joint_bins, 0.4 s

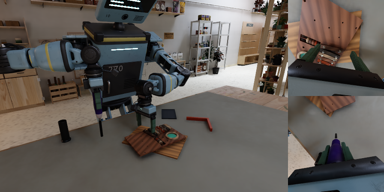R joints 108 62 -87 130 -90 91 -12, 374 -262 228, 0 0 -100, 98 -18 0, 34. L joints 82 6 -85 92 60 -92 2, 406 -42 63, 2 1 -100, -99 -14 -2, 94. Torso joints 456. Base. Camera 1022 -445 472, -80 51 -31, 55 83 -3

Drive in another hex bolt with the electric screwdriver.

128 128 128 128 128 128 128 47 128 128 128 128 128 128 128 217 128 128 128 128
